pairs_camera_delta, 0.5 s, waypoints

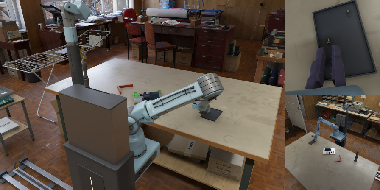R 422 102 1463, 50 31 81, 78 26 -57, 12. Base. Camera 1543, -2 -90 -44

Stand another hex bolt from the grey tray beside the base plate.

position x=+11 y=+9 z=+25 rotation rx=-0.1 ry=-1.0 rz=-0.5
